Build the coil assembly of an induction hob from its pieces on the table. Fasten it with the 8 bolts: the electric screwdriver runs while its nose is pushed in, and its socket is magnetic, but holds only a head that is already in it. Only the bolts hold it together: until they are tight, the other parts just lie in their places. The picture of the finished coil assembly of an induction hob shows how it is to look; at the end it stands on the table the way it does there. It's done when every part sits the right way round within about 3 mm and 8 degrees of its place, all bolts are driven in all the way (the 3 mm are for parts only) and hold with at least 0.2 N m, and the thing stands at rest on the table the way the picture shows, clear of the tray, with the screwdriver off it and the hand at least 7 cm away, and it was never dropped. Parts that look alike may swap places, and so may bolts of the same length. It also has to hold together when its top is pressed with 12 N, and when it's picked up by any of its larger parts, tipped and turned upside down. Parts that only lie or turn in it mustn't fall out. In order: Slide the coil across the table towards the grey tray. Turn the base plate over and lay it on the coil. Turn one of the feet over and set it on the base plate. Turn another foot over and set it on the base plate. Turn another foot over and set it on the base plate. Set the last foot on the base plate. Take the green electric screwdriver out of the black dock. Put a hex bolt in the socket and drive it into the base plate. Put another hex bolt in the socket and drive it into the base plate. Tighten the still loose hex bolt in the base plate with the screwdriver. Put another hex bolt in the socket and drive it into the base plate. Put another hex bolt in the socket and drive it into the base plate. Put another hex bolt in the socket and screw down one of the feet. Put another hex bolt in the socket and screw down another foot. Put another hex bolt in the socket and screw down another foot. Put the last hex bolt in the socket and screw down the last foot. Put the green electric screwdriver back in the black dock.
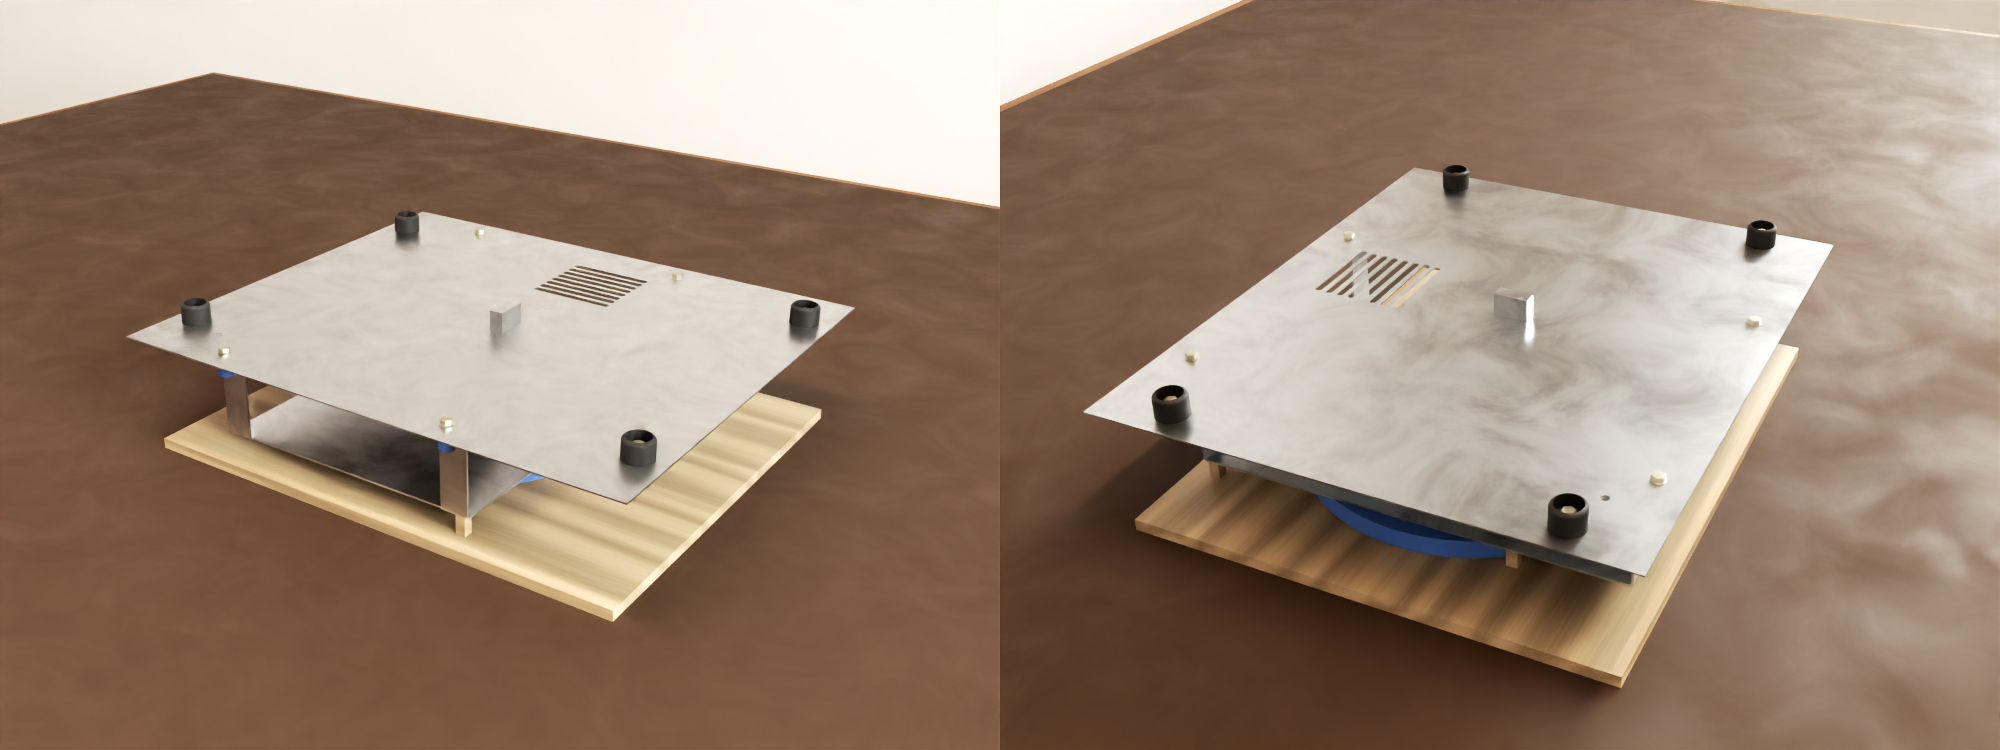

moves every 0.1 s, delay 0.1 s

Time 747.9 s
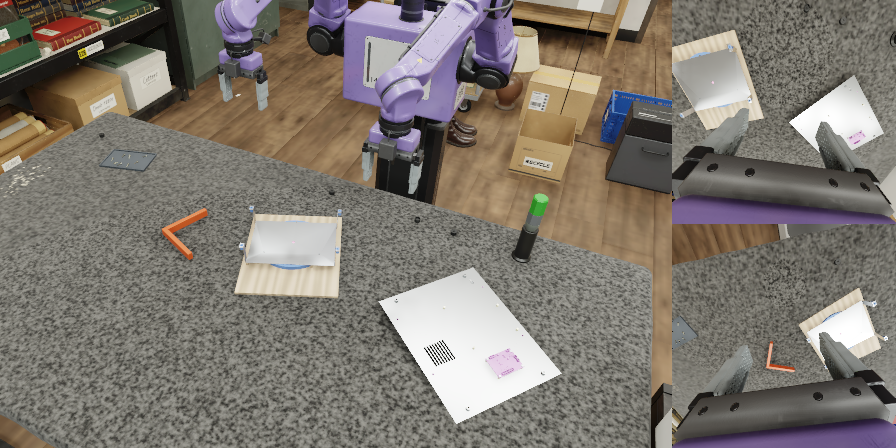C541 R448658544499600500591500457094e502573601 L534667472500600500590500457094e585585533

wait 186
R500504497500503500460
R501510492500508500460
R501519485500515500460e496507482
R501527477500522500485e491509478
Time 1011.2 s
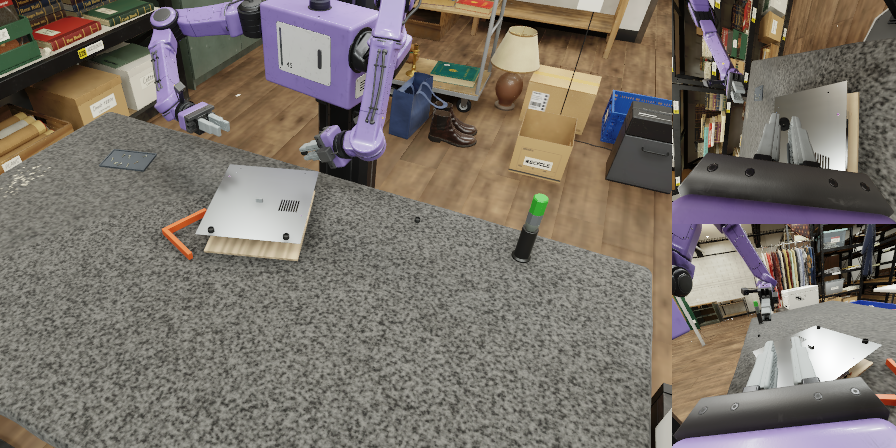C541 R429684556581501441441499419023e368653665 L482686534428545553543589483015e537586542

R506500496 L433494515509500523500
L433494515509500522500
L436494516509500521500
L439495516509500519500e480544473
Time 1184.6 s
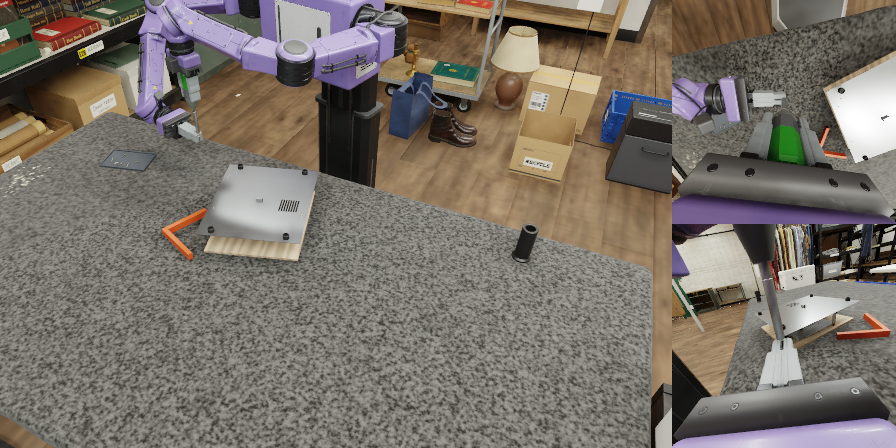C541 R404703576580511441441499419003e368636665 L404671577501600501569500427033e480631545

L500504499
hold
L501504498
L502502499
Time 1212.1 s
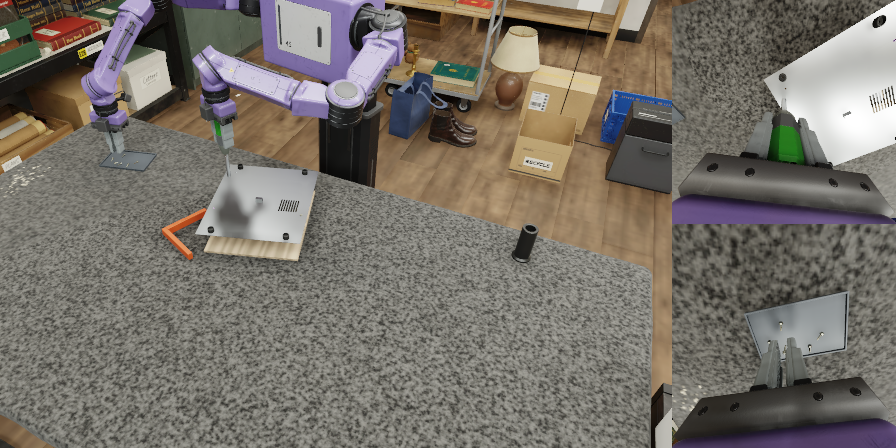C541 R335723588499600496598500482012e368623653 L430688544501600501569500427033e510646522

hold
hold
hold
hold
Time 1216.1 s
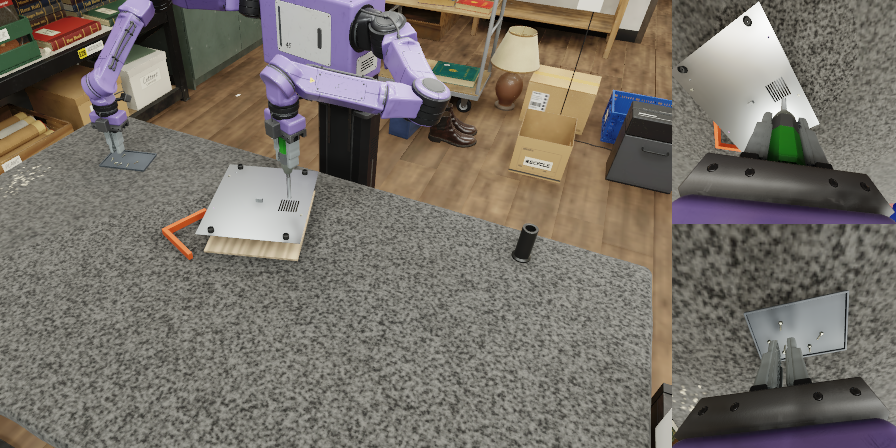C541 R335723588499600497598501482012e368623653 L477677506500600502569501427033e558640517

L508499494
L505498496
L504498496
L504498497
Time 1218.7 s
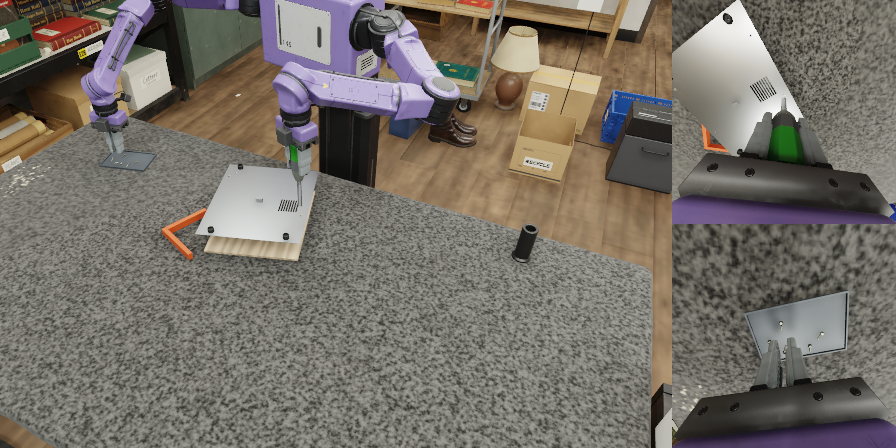C541 R335723588499600497598500482012e368623653 L483679501501600502569501427033e563640519

L501506500
L501505501
L501505501
L501505501
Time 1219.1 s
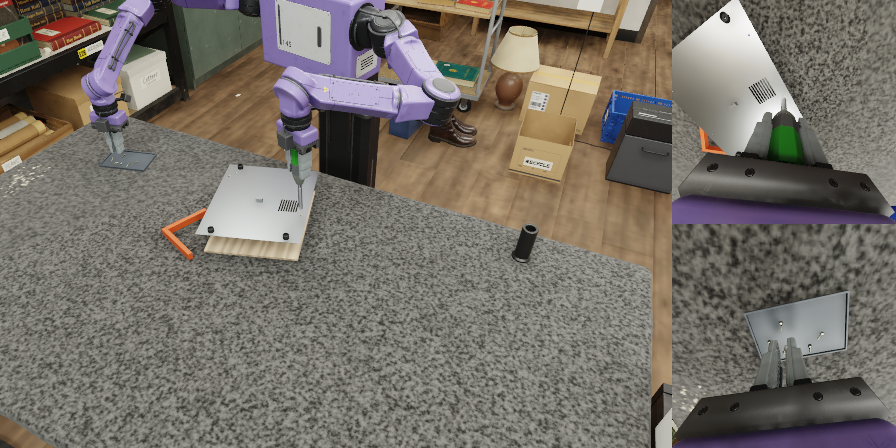C541 R335723588499600497598500482012e368623653 L483681501501600502569501427033e564641519

L501506500
L500506500
L500505500
L500504500
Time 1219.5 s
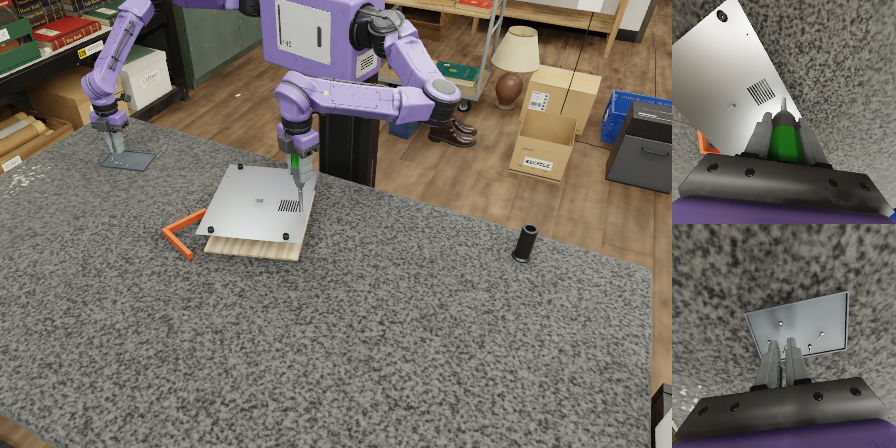C541 R335723588499600497598500482012e368623653 L483684501501600502569501427033e564642520

L500503501
L500503501
L500502501
L500502501
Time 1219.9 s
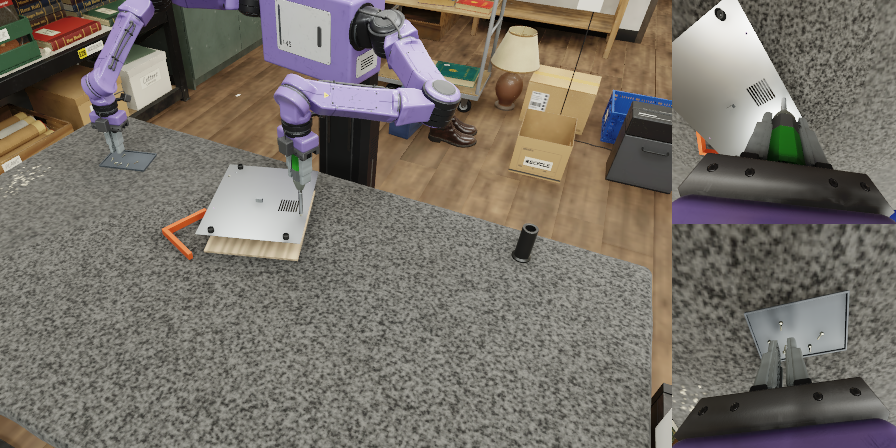C541 R335723588499600497598500482012e368623653 L483685501501600502569501427033e564643520

L500501500
L501501500
L501501500
L501502501
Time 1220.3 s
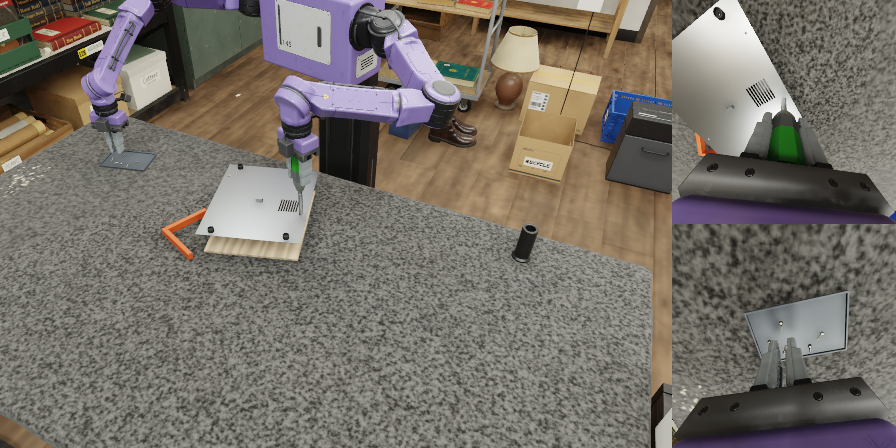C541 R335723588499600497598500482012e368623653 L483686501501600502569501427033e564643520

hold
L500503501
hold
L499504500
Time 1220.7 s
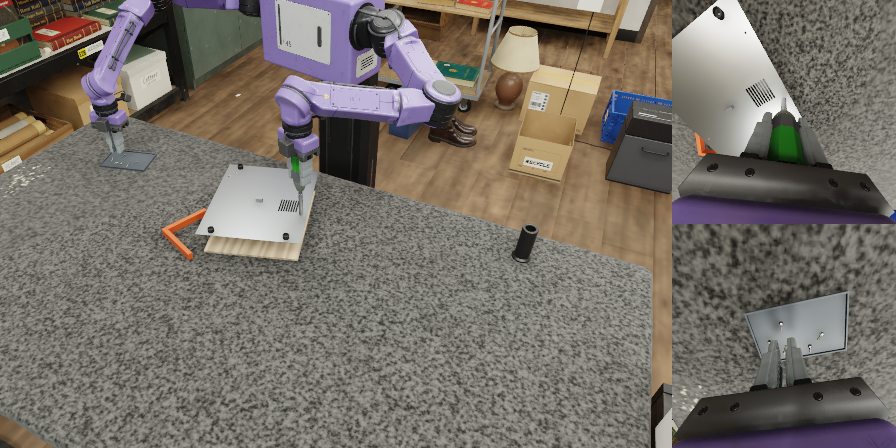C541 R335723588499600496598500482012e368623653 L484686502500600501569501427033e564643520

hold
L499503499
L499502499500501500500
L500502499
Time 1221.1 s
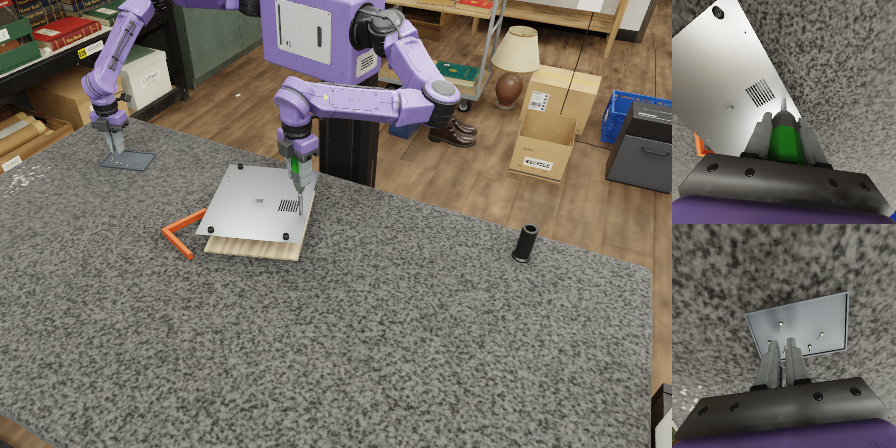C541 R335723588499600496598500482012e368623652 L483686501501600502569501427033e564643520

L501501499
L502501500
L502502501
L501502501
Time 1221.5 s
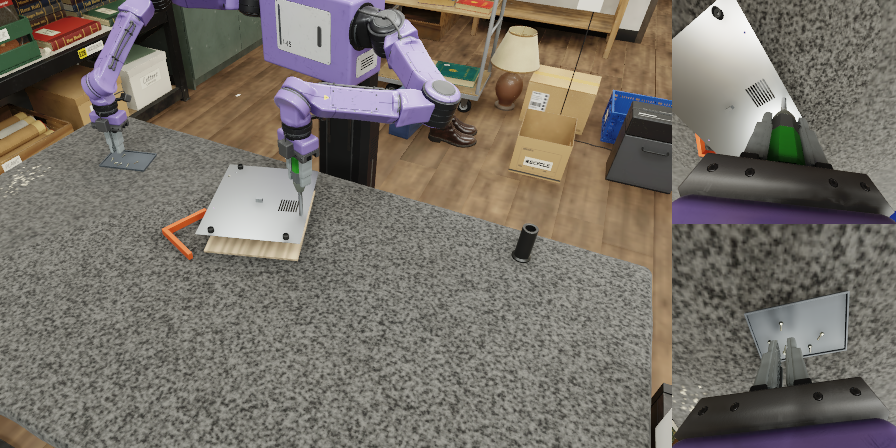C541 R335723588499600496598500482012e368623653 L483687501500600502568501427033e564643520

L500502501
hold
hold
L500502500
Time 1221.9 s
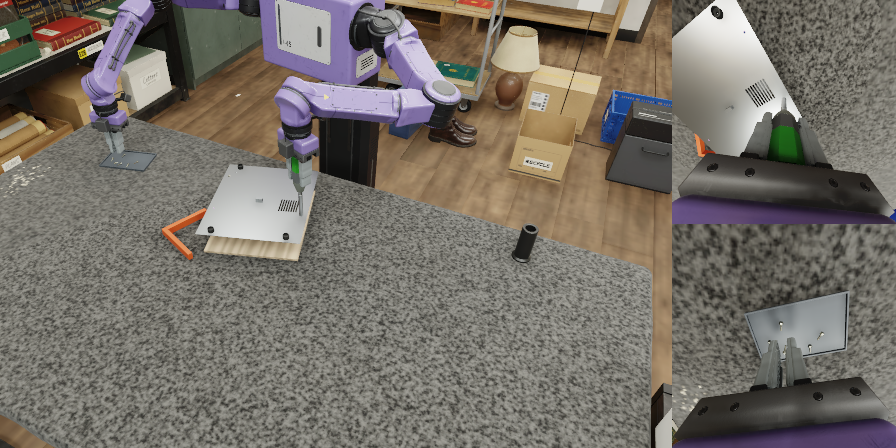C541 R335723588499600497598500482012e368623653 L483687501501600501568500427033e564643520

hold
hold
hold
hold
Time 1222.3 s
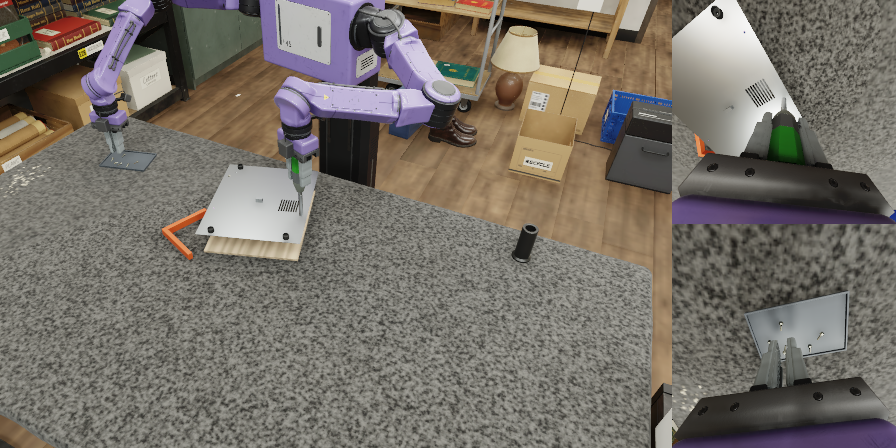C541 R335723588499600496598500482012e368623653 L483687501501600501568500427033e564643520

hold
hold
hold
L500502500
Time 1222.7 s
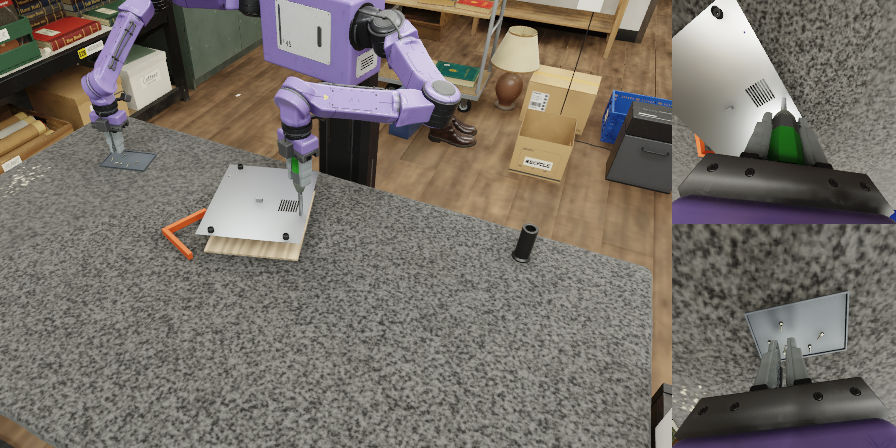C541 R335723588499600496598500482012e368623653 L483687501501600501568500427033e564643520

L499502499
L499503499
Le499505500
hold
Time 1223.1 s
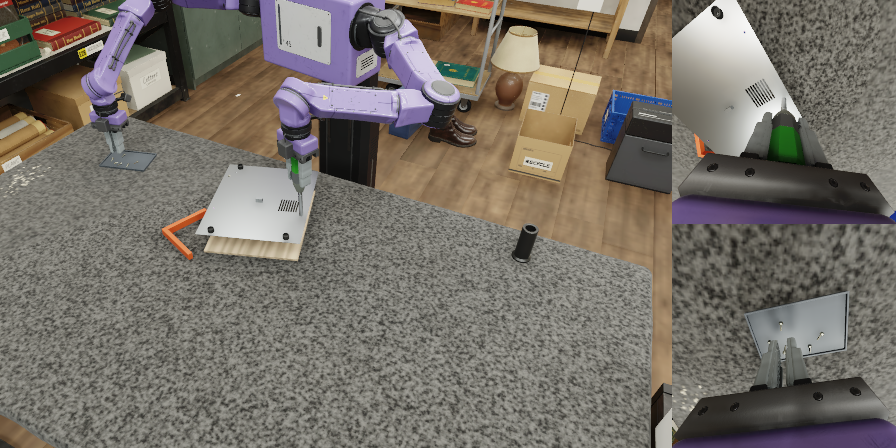C541 R335723588499600496598500482012e368623653 L483687501501600502568500427033e564643520

L500503500
L500503500
hold
hold
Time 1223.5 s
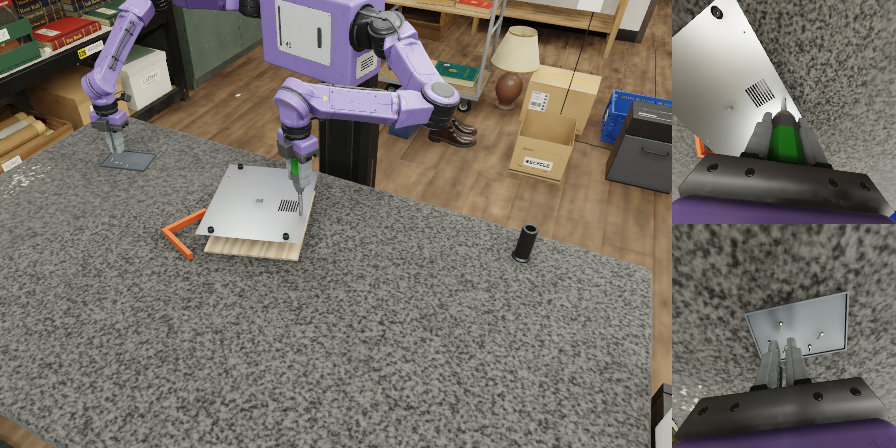C541 R335723588499600496598500482012e368623653 L483687501501600501568500427033e564644520

L500503500
hold
L500504500
hold
